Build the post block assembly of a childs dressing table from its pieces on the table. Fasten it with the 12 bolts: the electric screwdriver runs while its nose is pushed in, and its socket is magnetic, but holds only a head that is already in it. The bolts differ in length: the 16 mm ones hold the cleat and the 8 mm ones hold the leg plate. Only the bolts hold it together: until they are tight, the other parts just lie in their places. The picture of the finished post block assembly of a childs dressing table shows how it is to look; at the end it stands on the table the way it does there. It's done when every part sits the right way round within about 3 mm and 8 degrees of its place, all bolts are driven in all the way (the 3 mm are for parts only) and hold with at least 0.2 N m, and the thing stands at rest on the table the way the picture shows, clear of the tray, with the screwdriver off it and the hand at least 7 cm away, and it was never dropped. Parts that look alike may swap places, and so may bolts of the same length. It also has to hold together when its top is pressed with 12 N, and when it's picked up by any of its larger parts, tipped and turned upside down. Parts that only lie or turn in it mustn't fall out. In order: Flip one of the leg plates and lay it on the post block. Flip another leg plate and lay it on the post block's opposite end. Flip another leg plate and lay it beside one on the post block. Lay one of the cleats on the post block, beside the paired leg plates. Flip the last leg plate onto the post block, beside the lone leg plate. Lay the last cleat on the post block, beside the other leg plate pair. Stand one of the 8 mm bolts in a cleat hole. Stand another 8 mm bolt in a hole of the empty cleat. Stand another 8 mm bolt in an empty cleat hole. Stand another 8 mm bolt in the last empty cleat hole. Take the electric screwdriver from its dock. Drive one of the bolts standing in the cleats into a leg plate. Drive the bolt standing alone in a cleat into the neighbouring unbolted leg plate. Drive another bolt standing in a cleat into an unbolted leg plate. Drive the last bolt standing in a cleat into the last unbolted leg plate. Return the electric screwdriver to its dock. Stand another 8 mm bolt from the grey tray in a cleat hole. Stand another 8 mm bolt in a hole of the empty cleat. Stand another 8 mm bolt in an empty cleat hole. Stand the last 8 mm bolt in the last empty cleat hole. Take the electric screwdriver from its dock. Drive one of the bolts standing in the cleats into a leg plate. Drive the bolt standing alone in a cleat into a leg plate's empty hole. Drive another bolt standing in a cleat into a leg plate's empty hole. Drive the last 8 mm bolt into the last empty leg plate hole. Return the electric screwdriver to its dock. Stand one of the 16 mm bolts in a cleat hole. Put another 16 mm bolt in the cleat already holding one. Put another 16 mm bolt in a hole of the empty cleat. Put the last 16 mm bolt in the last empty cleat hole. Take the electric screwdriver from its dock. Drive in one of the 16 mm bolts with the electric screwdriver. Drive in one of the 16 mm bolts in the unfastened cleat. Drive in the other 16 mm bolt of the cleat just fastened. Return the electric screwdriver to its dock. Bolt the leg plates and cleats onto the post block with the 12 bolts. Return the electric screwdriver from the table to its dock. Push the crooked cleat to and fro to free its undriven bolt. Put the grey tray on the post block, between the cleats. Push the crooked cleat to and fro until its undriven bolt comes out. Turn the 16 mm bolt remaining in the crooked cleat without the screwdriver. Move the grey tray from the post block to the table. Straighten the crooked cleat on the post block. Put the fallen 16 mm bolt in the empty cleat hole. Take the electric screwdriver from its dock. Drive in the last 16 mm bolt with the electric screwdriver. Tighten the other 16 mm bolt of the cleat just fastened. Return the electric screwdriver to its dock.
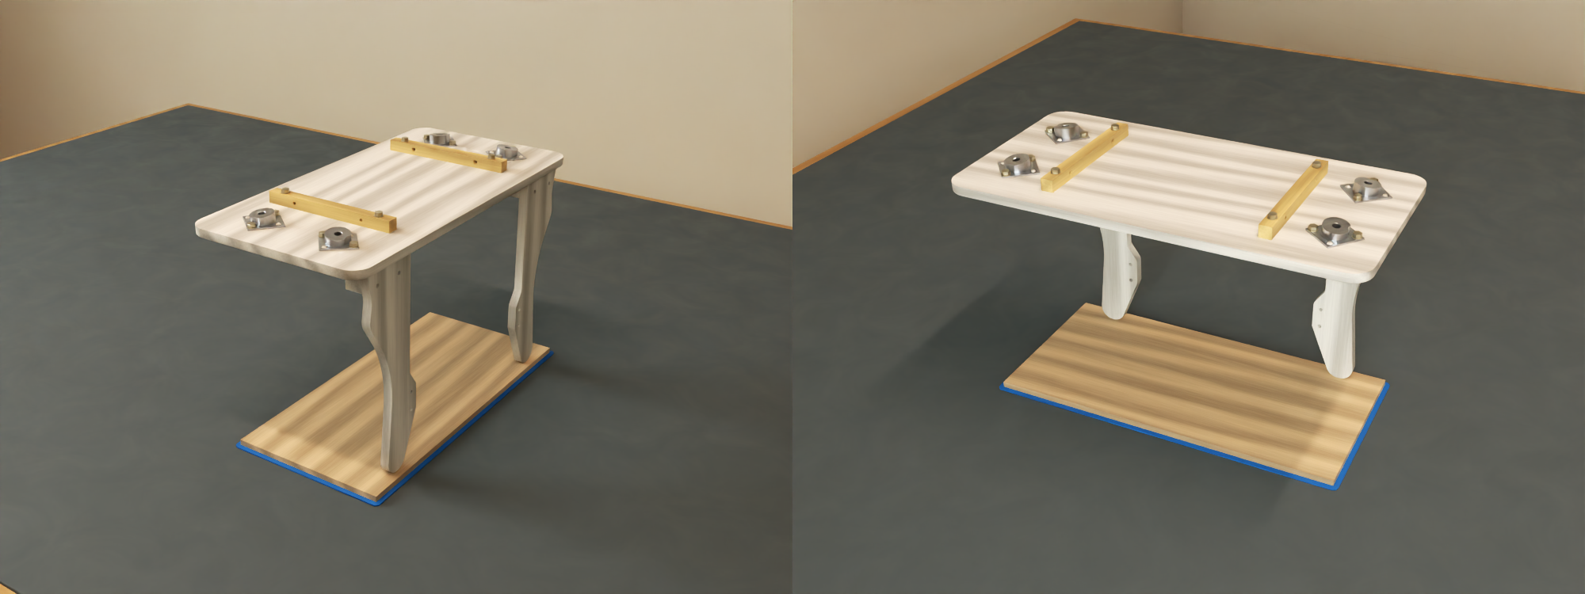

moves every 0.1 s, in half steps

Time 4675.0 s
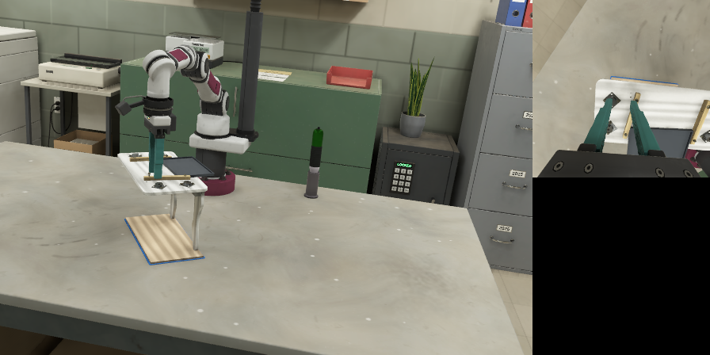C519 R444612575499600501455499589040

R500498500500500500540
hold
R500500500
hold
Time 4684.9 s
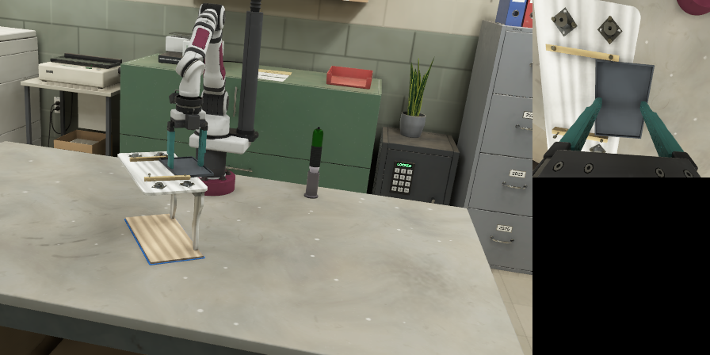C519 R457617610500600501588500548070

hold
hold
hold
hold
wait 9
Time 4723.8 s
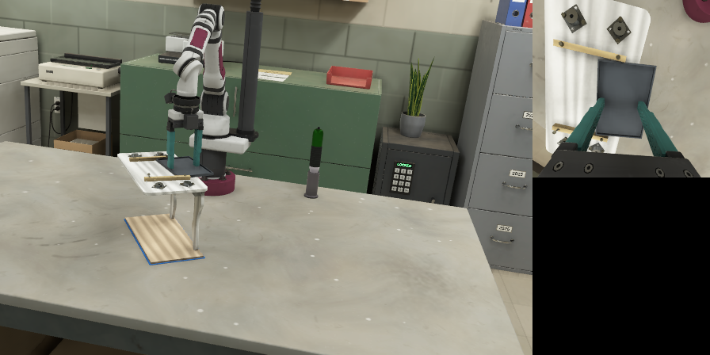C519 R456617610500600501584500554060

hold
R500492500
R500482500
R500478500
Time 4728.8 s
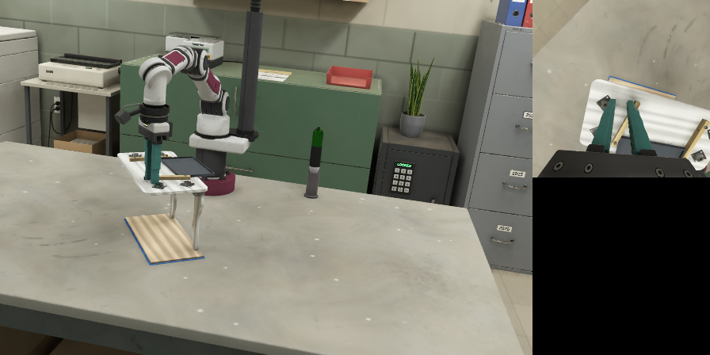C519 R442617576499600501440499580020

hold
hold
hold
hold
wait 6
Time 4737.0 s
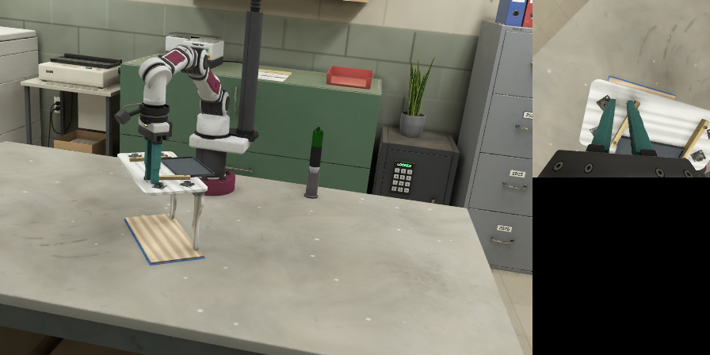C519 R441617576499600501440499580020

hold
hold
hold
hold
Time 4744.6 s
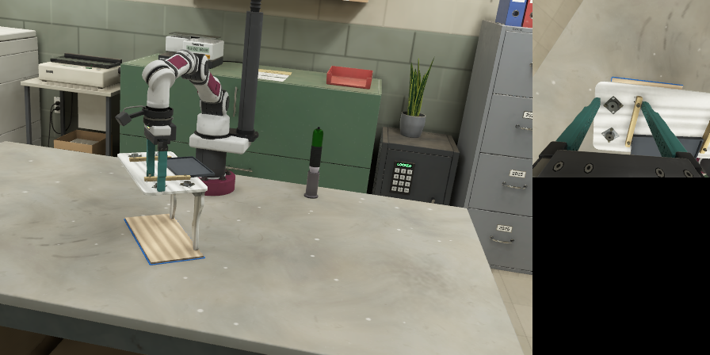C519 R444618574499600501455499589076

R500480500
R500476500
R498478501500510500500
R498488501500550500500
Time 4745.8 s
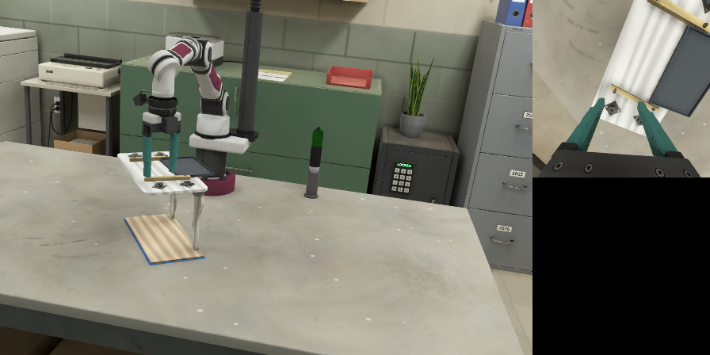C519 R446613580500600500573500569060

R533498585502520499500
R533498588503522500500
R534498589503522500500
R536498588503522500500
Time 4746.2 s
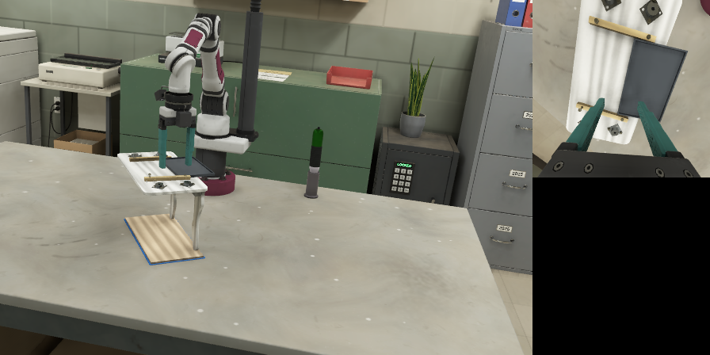C519 R453613598500600500583501556060

R533498585502520499500
R523500558502514499500
R509500526504506499500
R501506504
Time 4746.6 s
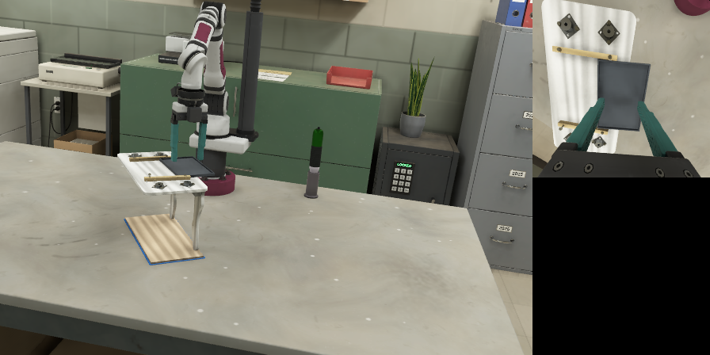C519 R458613610500600499588501547060

R500516500
R500518500
R500514500
R497512500
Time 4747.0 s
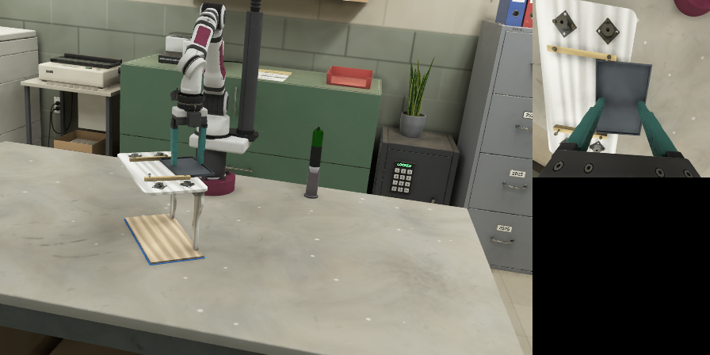C519 R458616610500600501588500548060

R499510498
R499506498
R500502500
hold
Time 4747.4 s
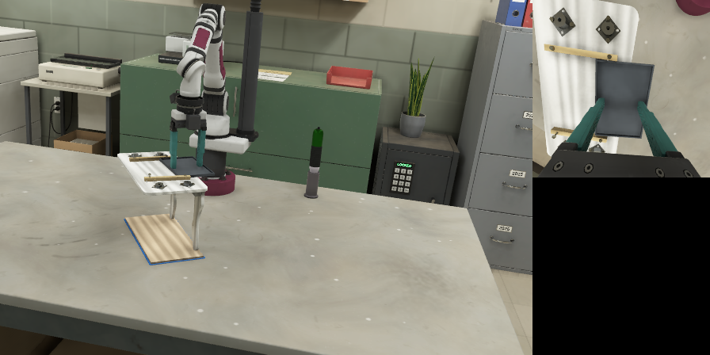C519 R458617610500600501588500548060

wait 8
R500500500500500500520
hold
hold
hold
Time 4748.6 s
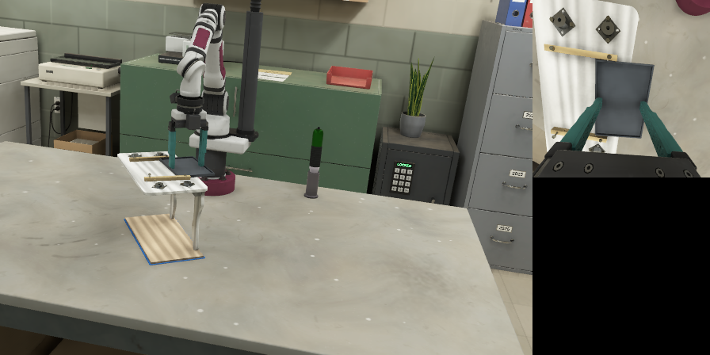C519 R458617610500600501588500548070

hold
hold
hold
hold
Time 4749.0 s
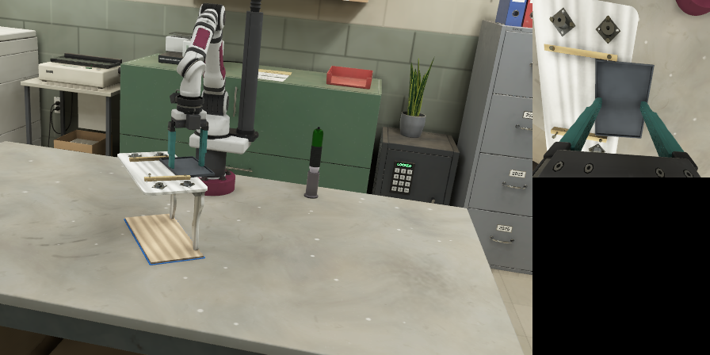C519 R458617610500600501588500548070

hold
hold
hold
hold
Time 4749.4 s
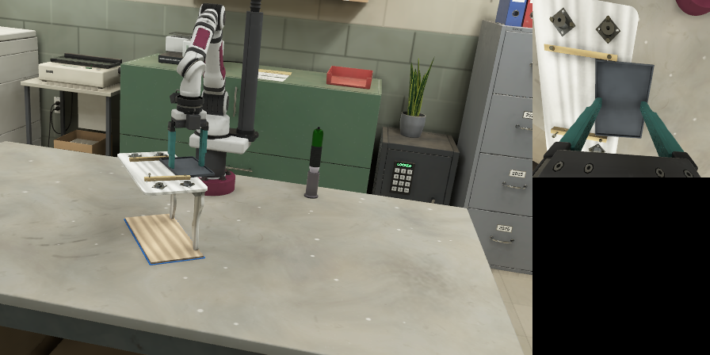C519 R458617610500600501588500548070

hold
hold
hold
hold
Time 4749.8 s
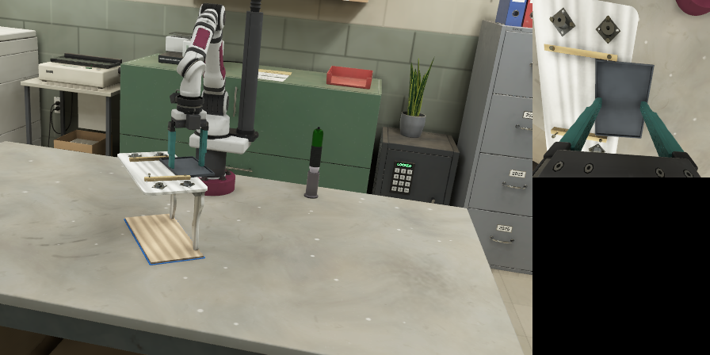C519 R458617610500600501588500548070

hold
hold
hold
hold
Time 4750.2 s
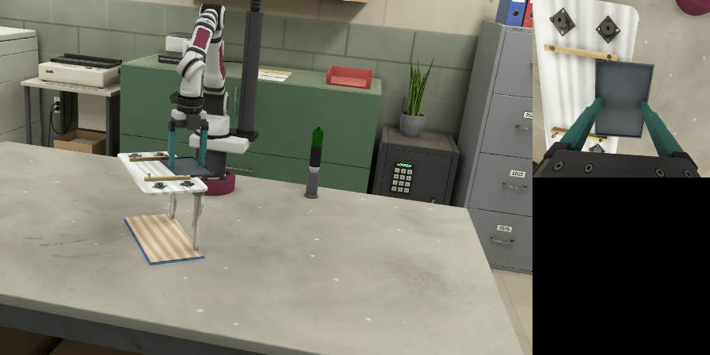C519 R458617610500600501588500548070

hold
hold
hold
hold
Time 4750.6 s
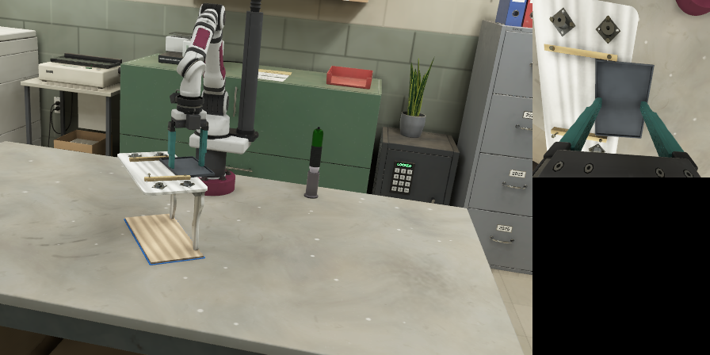C519 R458617610500600501588500548070

hold
hold
hold
hold
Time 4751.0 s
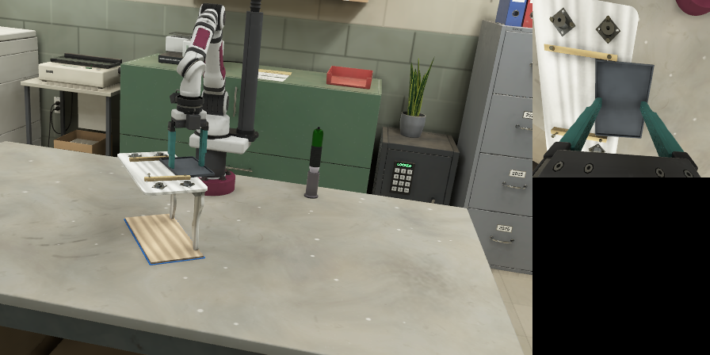C519 R458617610500600501588500548070

hold
hold
hold
hold
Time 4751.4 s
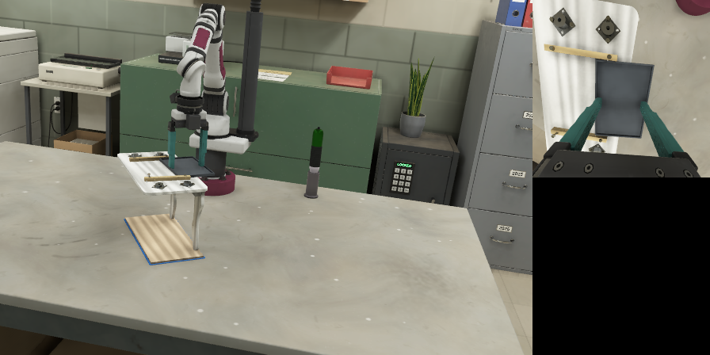C519 R458617610500600501588500548070

hold
hold
hold
hold
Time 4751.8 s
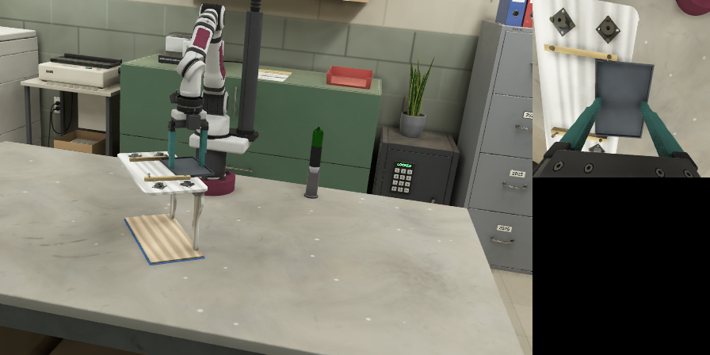C519 R458617610500600501588500548070

hold
hold
hold
hold
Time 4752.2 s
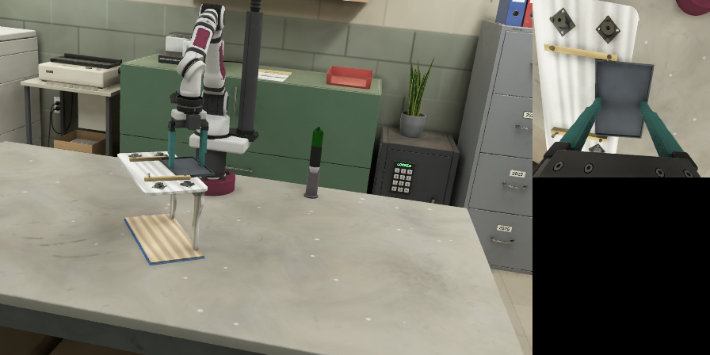C519 R458617610500600501588500548070

hold
hold
hold
hold
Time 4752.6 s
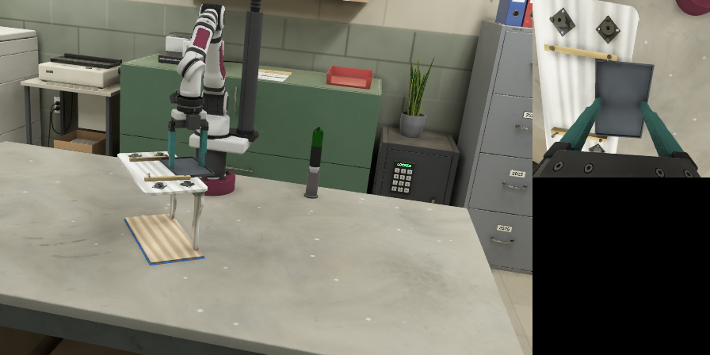C519 R458617610500600501588500548070

hold
hold
hold
hold
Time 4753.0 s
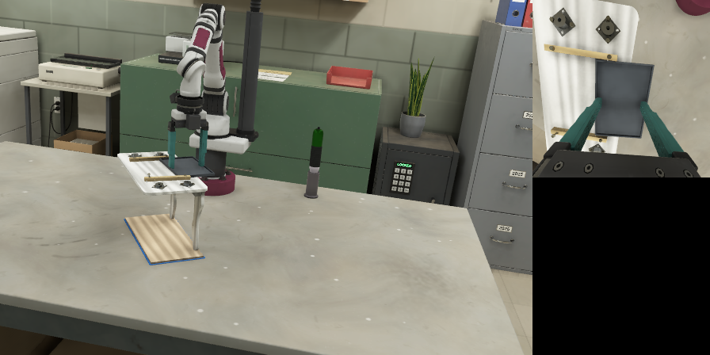C519 R458617610500600501588500548070

hold
hold
hold
hold
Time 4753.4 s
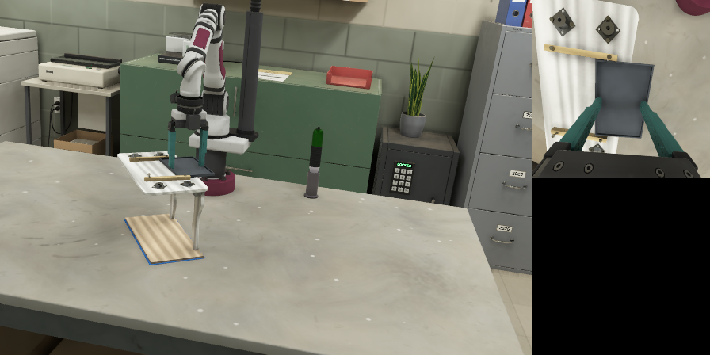C519 R458617610500600501588500548070

hold
hold
hold
hold
hold
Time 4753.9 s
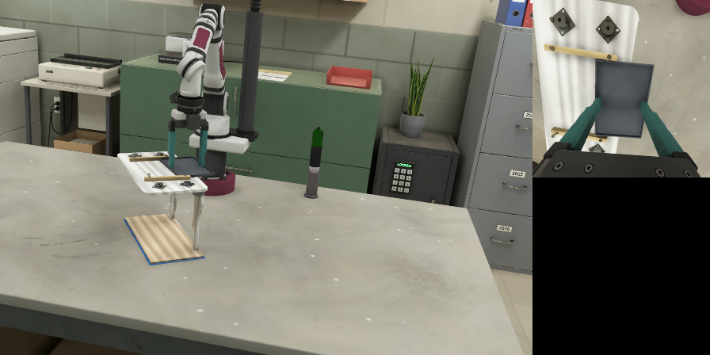C519 R458617610500600501588500548070

hold
hold
hold
R499500498
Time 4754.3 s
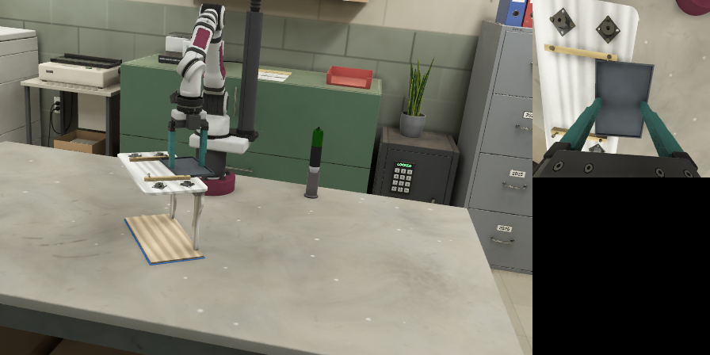C519 R458617610500600501588500548070

R495500496500496500500
R492500496500494500500
R492500496500492500500
R493500498500492500500
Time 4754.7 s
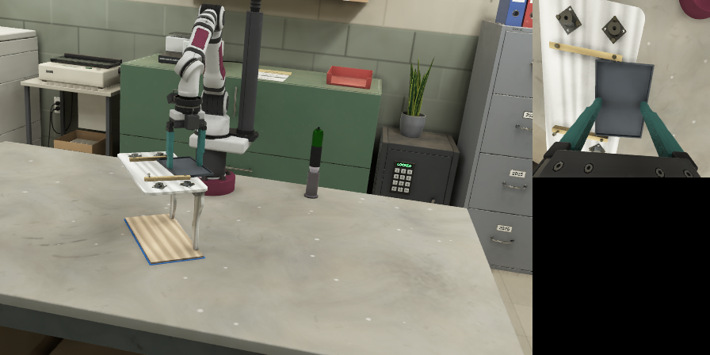C519 R456617610500600501586500552070

R494500499500492500500
R494500499500492500500
hold
R494500499500492500500
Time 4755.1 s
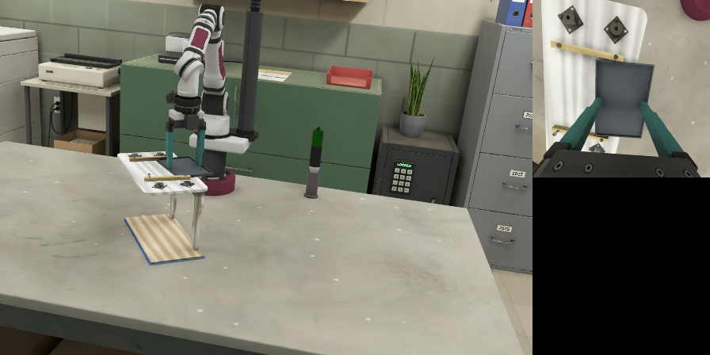C519 R456617610500600501585499552070

hold
hold
hold
hold
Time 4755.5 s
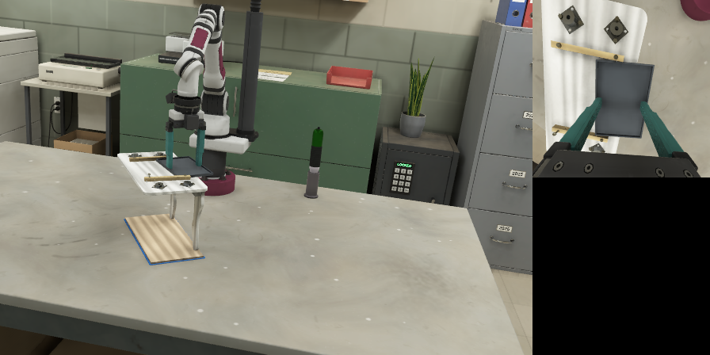C519 R456617610500600501585499552070

hold
hold
hold
hold
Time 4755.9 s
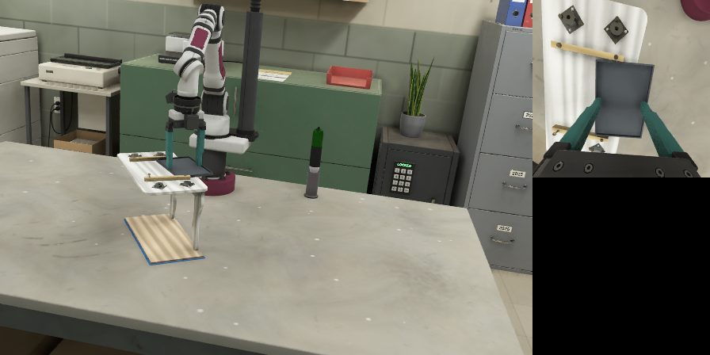C519 R456617610500600501585499552070

hold
hold
R496500501500492500490
hold
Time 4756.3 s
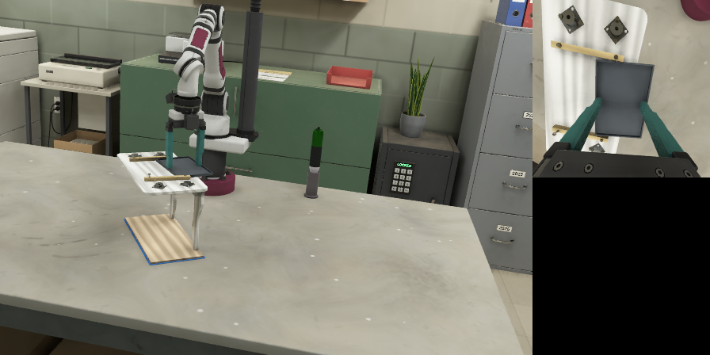C519 R456617610500600501585499552070

hold
hold
R500494500
R500486500
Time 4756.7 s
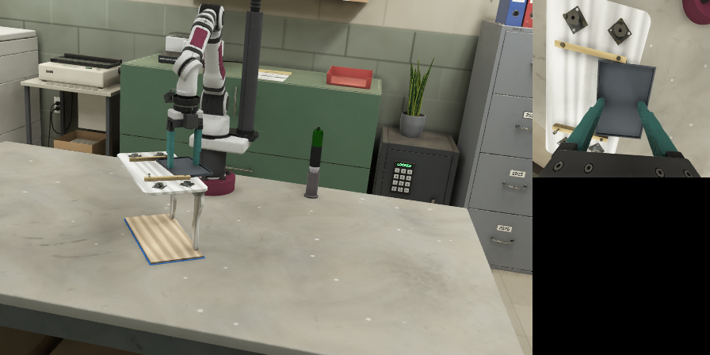C519 R455616610500600501584499555060

R499480498
R499478498
R500484500500476500500
R501494502500432500500
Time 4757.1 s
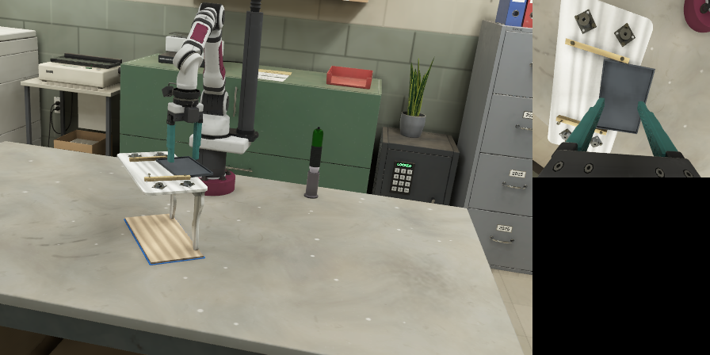C519 R455613610500600501576499565060

R500498500500400500460
R500500500500390500460
R500500500500388500460
R501500502500388500460
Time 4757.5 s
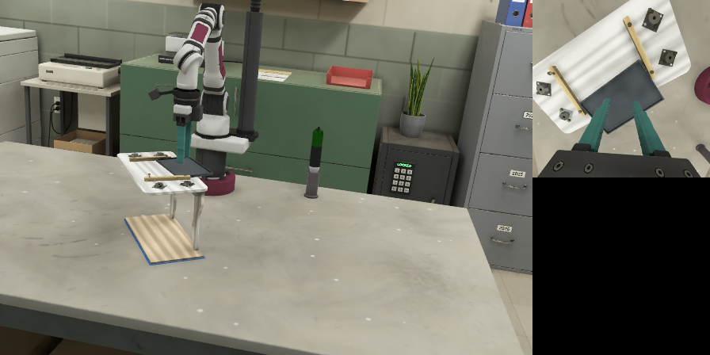C519 R455613610499600501516499599040

R492500483500406500460
R480498450500438500500
R471498427499462498500
R468500419499472498500
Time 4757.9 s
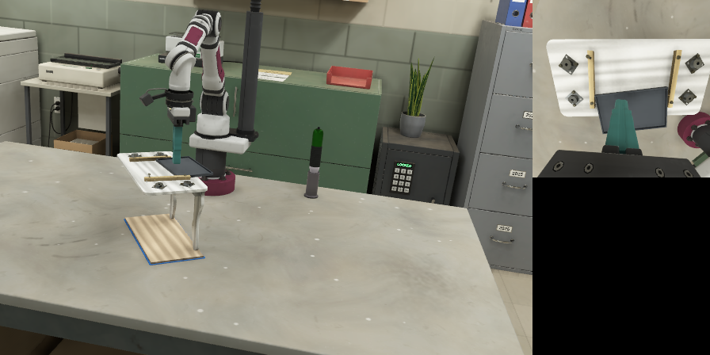C519 R451612599500600502464498593000

R468502417498474501500
R465502416498472501500
R465502416497472500500
R464500415496472501500
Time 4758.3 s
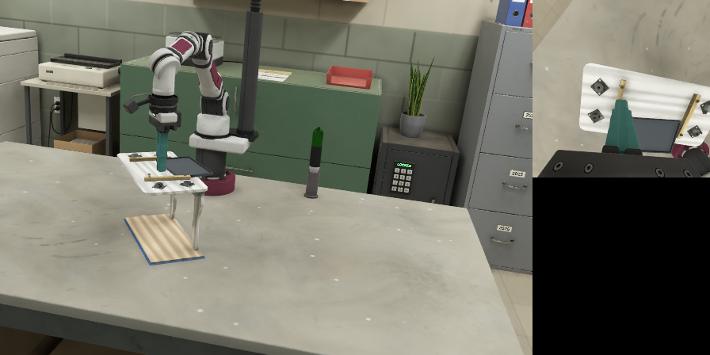C519 R445612581500600502446498584000

R474500435496480501500
R486502468
R494506489498498501500
R498514497
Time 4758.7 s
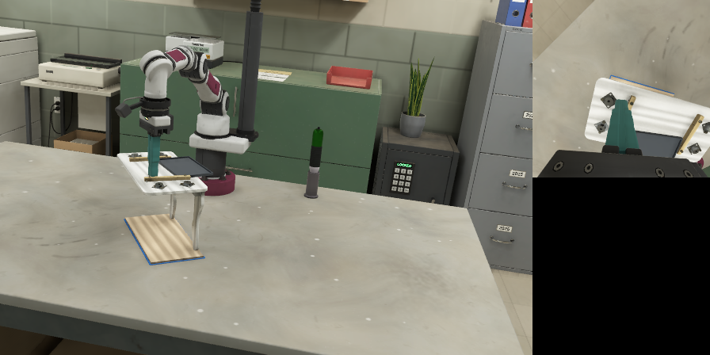C519 R442613575499600501440498580000

R499518498
R498516501
R500512500
R500510500
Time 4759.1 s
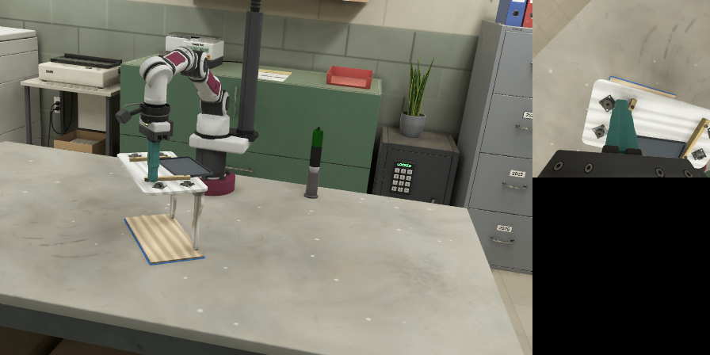C519 R442616575499600501440498580000

R500506500
hold
hold
hold
hold
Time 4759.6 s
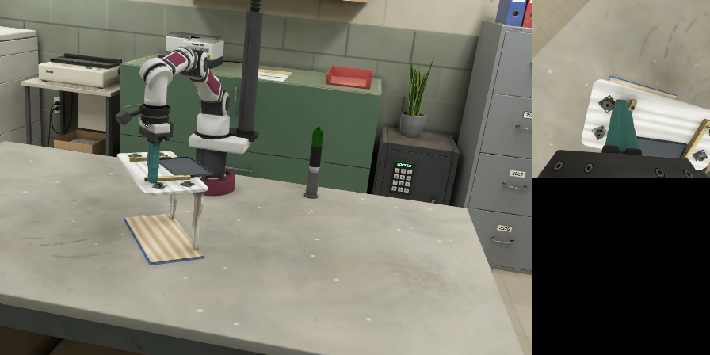C519 R442617575499600501440499580000

hold
hold
hold
hold
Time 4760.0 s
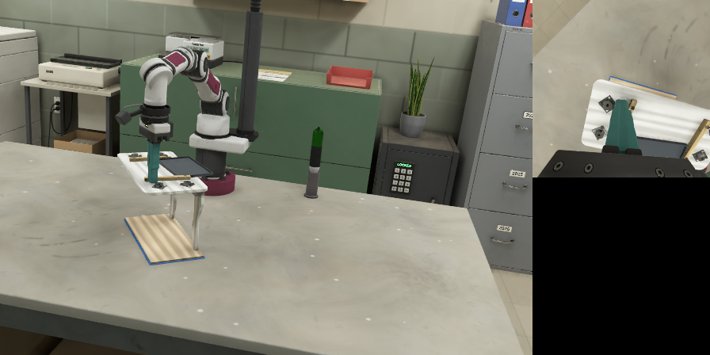C519 R442617575499600501440499580000

R500500500500500500528
hold
R498500501
R498500504
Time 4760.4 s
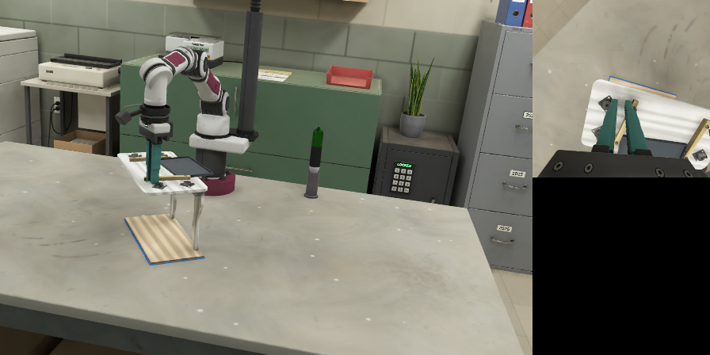C519 R442617576499600501441499580014

R498500504
R496500505
hold
hold
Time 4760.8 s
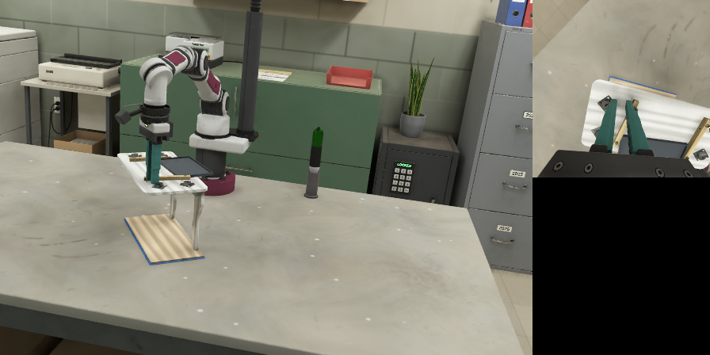C519 R442617576499600501442499581015

hold
hold
hold
hold
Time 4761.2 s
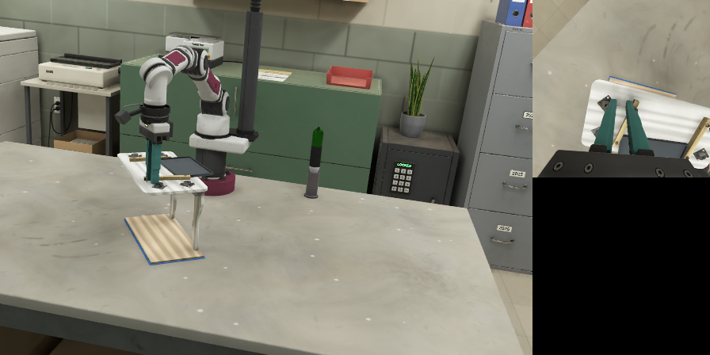C519 R442617576499600501442499581016

hold
hold
hold
hold
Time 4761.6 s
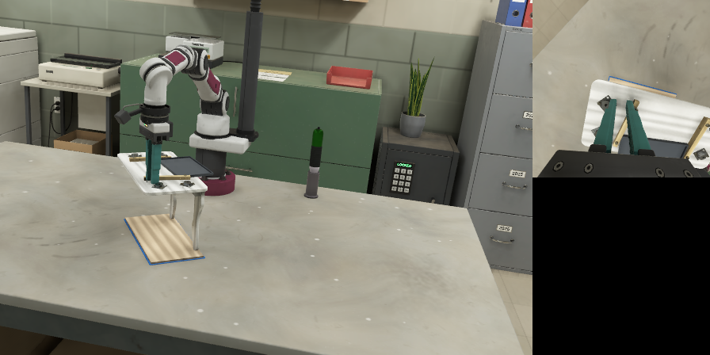C519 R442617576499600501442499581017

hold
hold
hold
hold
